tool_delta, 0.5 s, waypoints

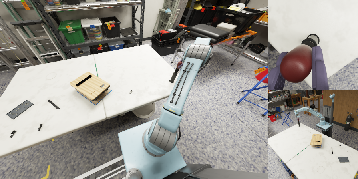R 393 475 665, -45 89 8, 14 -2 99, 35. Base. Camera 678, 0 78 62, 100 0 0

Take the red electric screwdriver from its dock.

R503500494500500500491 B500500500
